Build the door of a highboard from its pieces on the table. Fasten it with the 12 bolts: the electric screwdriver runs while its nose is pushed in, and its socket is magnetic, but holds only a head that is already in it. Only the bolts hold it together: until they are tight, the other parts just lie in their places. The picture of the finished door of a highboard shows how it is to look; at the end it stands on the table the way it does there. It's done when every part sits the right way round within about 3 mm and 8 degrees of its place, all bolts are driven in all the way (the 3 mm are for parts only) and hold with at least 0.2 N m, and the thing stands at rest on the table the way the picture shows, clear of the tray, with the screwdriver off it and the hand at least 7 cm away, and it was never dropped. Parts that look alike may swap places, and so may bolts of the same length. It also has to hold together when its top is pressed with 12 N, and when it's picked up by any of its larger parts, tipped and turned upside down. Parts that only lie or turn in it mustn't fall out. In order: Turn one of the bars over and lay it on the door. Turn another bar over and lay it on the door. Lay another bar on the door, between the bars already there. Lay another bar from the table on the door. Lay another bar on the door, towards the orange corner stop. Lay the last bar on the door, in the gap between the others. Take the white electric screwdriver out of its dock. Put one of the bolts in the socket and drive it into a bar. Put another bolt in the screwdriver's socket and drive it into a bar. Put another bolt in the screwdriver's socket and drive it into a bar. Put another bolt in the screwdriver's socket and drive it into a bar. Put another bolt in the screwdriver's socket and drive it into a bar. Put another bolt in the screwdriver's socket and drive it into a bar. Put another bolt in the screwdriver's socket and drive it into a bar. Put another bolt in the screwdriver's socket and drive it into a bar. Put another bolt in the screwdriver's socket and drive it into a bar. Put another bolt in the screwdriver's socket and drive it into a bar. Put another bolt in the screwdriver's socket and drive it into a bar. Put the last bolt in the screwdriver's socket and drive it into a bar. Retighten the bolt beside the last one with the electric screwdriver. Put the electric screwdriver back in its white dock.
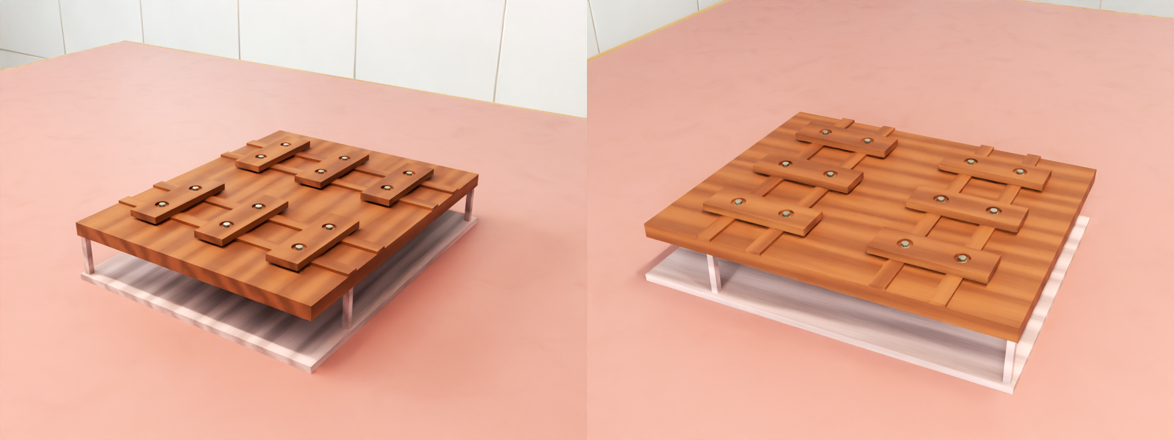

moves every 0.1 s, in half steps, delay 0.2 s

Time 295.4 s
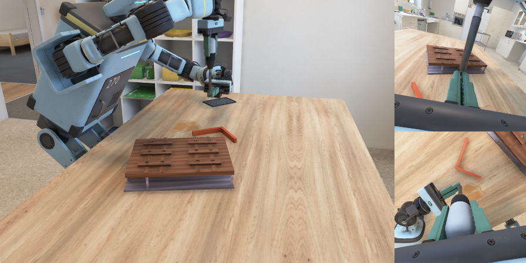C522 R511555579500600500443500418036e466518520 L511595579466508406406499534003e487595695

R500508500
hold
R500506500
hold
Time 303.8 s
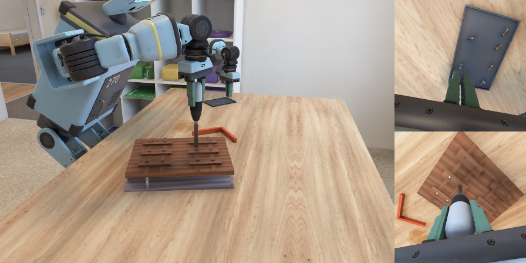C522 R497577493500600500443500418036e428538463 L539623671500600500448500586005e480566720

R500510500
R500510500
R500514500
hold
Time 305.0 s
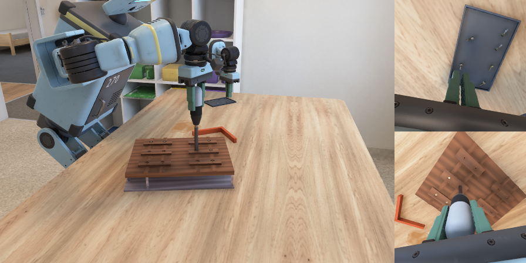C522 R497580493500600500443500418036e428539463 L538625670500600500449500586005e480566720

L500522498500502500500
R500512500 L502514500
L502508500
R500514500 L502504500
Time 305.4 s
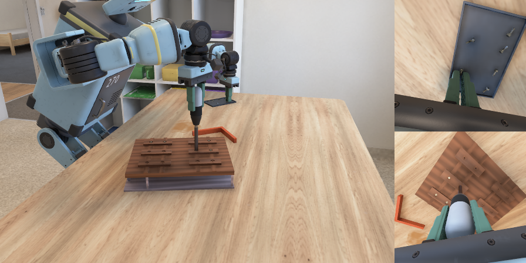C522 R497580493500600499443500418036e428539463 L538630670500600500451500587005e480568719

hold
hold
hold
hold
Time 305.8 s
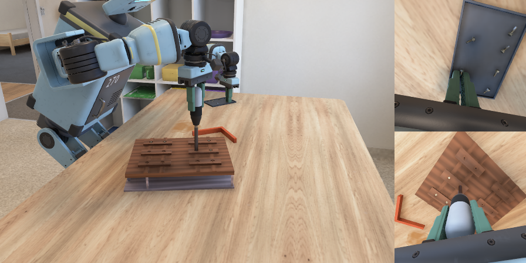C522 R497580493500600499443500418036e428539463 L539630670500600500451500587005e480568719

hold
hold
hold
hold
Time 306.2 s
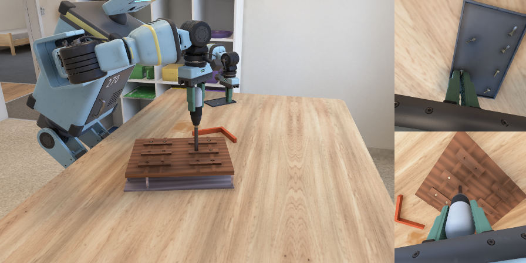C522 R497580493500600499443500418036e428539463 L539630670500600500451500587005e480568719

hold
R500512500
hold
R500514500
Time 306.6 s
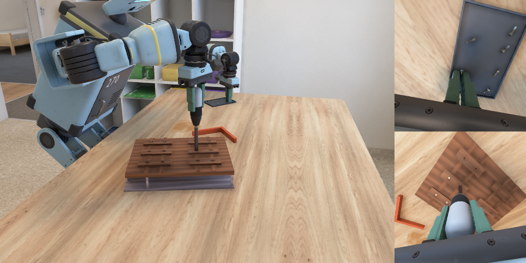C522 R497580493500600499443500418036e427539463 L539630670500600500451500587005e480568719

hold
hold
hold
hold
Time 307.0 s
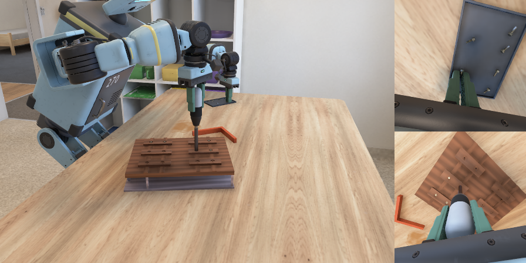C522 R497581493500600499443500418036e427539463 L539630670500600500451500587005e480568719

hold
hold
hold
hold
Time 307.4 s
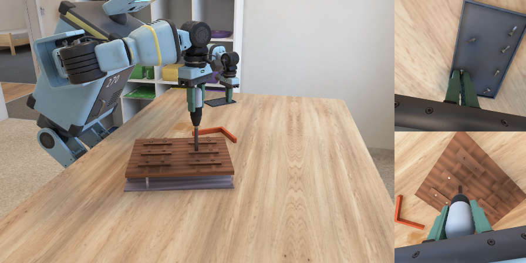C522 R497581493500600499443500418036e427539463 L539630670500600500451500587005e480568719

R500512500
L500504500
R500514500
L500504500
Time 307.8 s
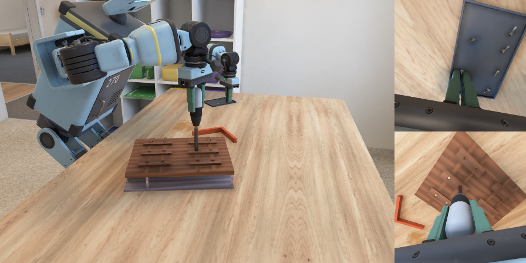C522 R497581493500600499443500418036e427539463 L539630670500600500451500587005e480568719

L502502500500500500495
hold
hold
hold
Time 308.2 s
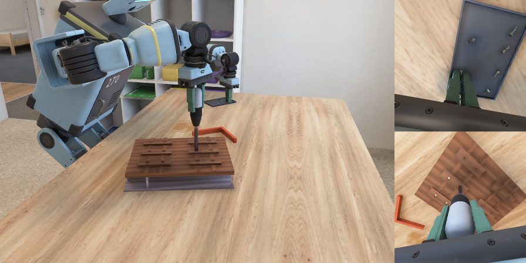C522 R497581493500600499443500418036e427540463 L539631671500600500451500587001e480568719

hold
hold
hold
hold
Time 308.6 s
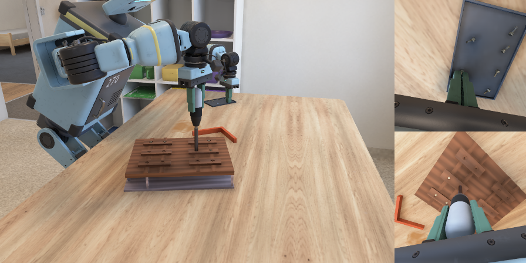C522 R497581493500600499443500418036e427540463 L539631671500600500451500587002e479568719

hold
hold
L500502498500500500509
hold
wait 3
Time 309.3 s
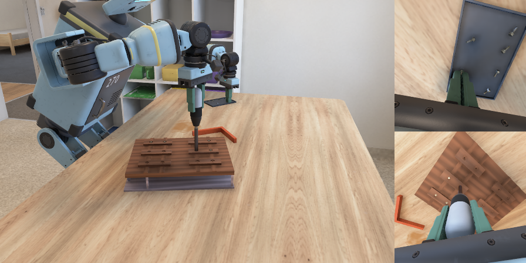C522 R497581493500600499443500418036e427540463 L538631670500600500451500587003e479568719

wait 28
R500512500 L502498500
R500506500 L502486500
R500498500 L500472496498498500500
R500488500 L497458488492496503500
R501478508 L491450475483492508500
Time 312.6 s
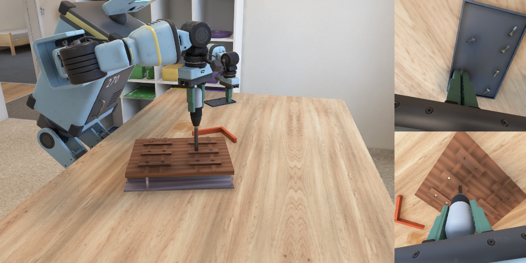C522 R497580493500600500443500418036e428539463 L539629670500600500451500587003e479567720

R505468528 L485444449471484513500
R509466551 L477444428462480520500
R516468575 L471452411456478523500
R519470591e550474535 L470462399456478525500
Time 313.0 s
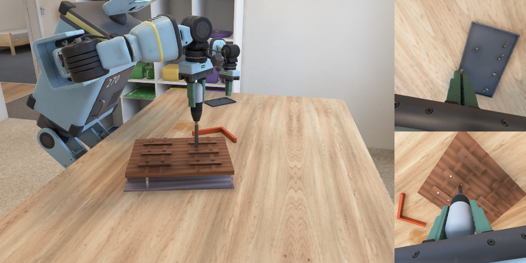C522 R498576497500600500443500418036e431537465 L536617662494598483443510582003e480566720

R520470598 L467472395458480524500
R522470600 L467478395458480526500
R521470602 L465482395459482528500
R521468602e552470559 L467478397461484528500
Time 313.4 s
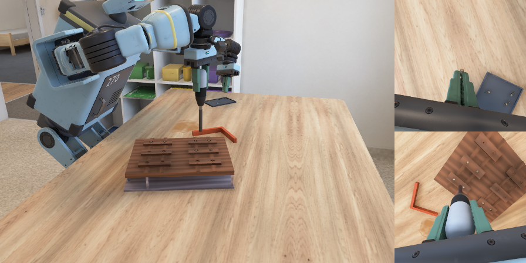C522 R502569517499600500443499418036e443532475 L529609640482585451428522566003e481569717

R519468603 L467476397463484530500e510530481
R519468603 L467474397463486532500
R518468601 L467474397461488532500
R518468601e538470577 L469476397461488532500
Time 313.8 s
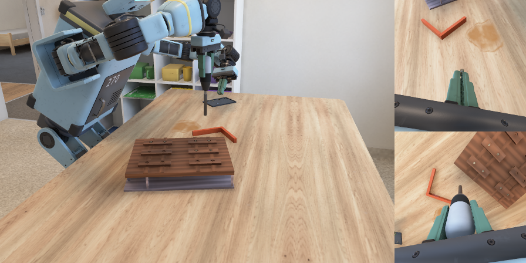C522 R506563540499600499443499418036e455526489 L522604616473562427415521549003e484576712

R518470601 L470476399463490534500
R520470598 L470474403465492534500
R519472591 L473478412469494531500e503550451
R514478577 L479482430473496527500
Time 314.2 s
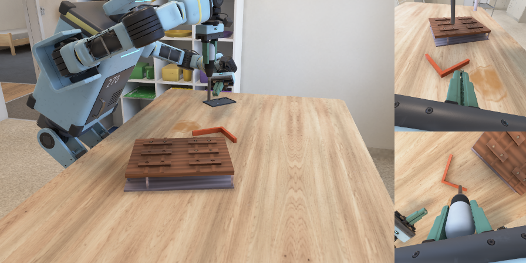C522 R510556562499600500443499418036e463520508 L515598594467531411408510537003e486588702

R510484555 L485486451480498518500
R505488532 L491490471489498511500
R501492512 L495496486
hold
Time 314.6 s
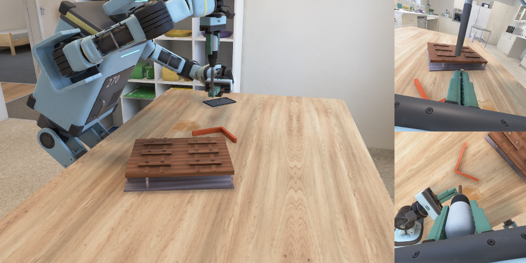C522 R513552577499600499443499418036e466518521 L511594580466509406406500534003e486595694

hold
hold
R500500500
hold
hold
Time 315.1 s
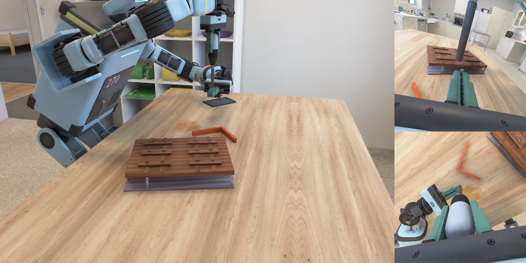C522 R513551578500600500443500418036e466518521 L511594579466508406406499534003e486595694

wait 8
R496502502
R490504505
R491506507
R493506507
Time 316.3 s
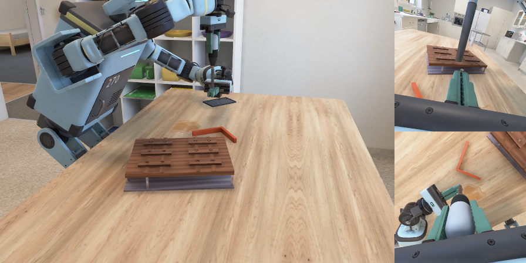C522 R513552578500600500443500418036e466518521 L511594579466508406406500534003e486595694

R494508503
R496510500
R500512500
R500512500
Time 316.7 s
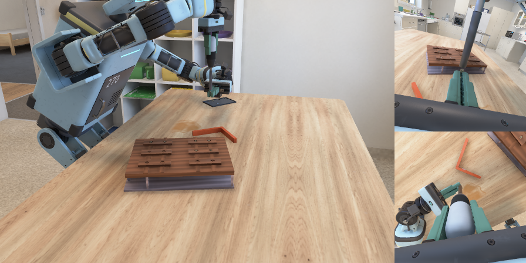C522 R511554579500600500443499418036e467519520 L511594579466508406406500534003e486595694

R500512500 L500498500498500500500
R500514500
hold
hold
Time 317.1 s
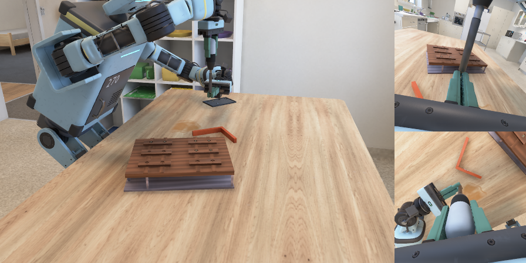C522 R511556580500600500443500418036e467520519 L511595579466508406406500534003e486596694

hold
hold
hold
R500504500
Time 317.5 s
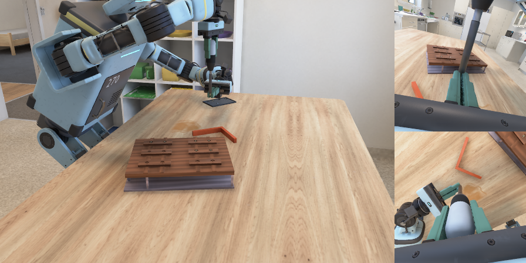C522 R511557579500600500443500418036e467520519 L511595579466508406406500534003e486596694

hold
L500496500500500500509
hold
R500504500
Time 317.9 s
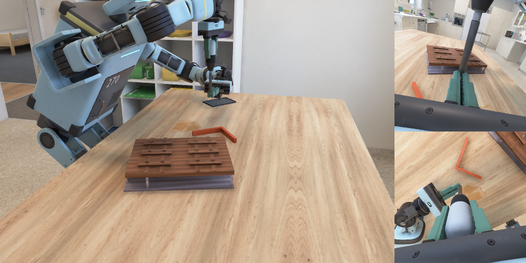C522 R511557579500600500443500418036e467520519 L511595579466508406406500534003e486596694

hold
hold
hold
hold
hold
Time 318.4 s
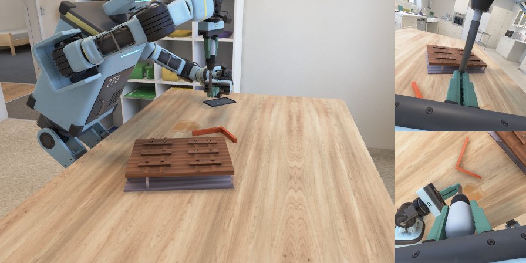C522 R511557579500600500443500418036e467520519 L511595579466508406406500534003e486595694

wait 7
R500500500
R500498500 L500498500498500500515
R500498500
hold
hold
hold
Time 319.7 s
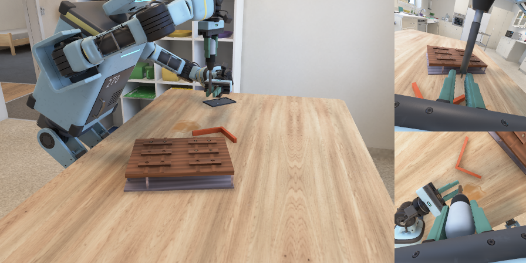C522 R511557579499600500443499418036e467520519 L511594579466508406406500534018e486596694

R500488498 L503500510
R498478496 L506500521
R490482485 L510502535502500498500
R482494466e486494461 L513504547505500493497
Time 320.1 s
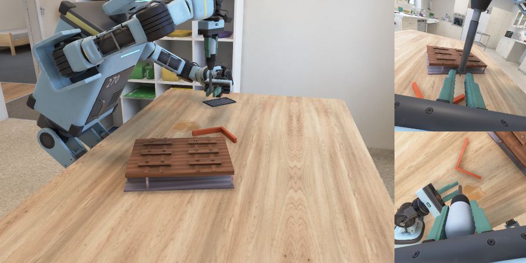C522 R511555579500600500443499418036e467519520 L512594581466507406406500534018e485595695

R474506440 L514510561514502484509
R464512423 L514518579525504473500
R459514412 L514522595533504466497
R456514408e456514408 L515524605537506464496e486434562
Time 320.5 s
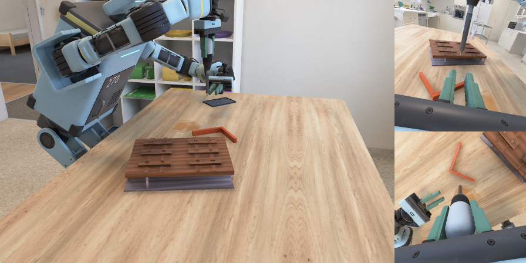C522 R506556567500600500443500418036e462520506 L515596595467522408407507535017e483589704

R456516408 L517526609537510466509
R456518406 L517524611539512466497
R458518406e440520420 L517526609539514466500
R456518404 L517524609539516466497
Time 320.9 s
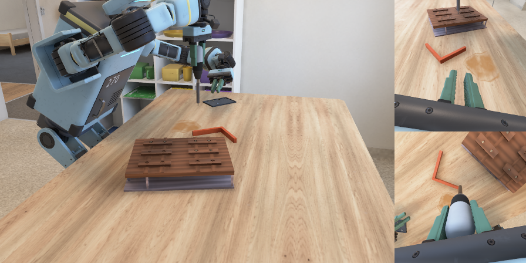C522 R496560547500600500443500418036e452524487 L518602619472554421413520545009e479576717

R456518406 L517524611539516468500
R456518408 L517524611539518470506
R456516408e422524442 L520524613541520472500
R456516406 L520522613542520474500e482470520
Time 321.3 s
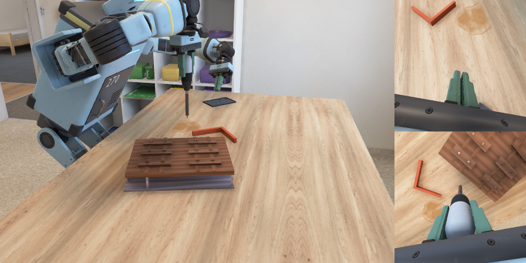C522 R487564526500600500443500418036e437530471 L522607643480580444425525562003e474568724

R456518408 L519526611544522475500
R456520408 L519532609544524475500
R459526416 L516546597542522480500
R466526425 L514550581540520482500
